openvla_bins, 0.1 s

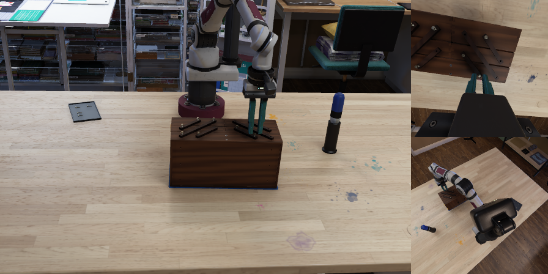R 135 -22 1363, -4 88 48, 99 -1 10, 13. Camera 808, 4 -88 -48

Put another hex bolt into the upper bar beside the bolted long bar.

124 124 125 128 130 129 43
